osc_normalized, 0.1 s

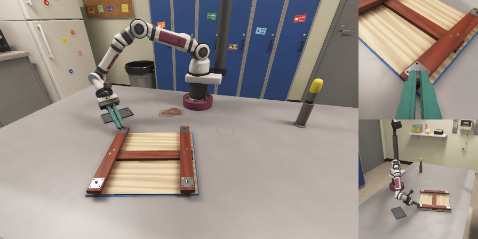R 379 -259 50, 43 62 -65, 82 -57 0, 6. Camera 867 158 434, -81 -26 -52, -29 96 -2

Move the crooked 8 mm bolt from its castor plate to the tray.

[0.000, 0.000, 0.000, 0.000, 0.000, 0.000, 0.99]
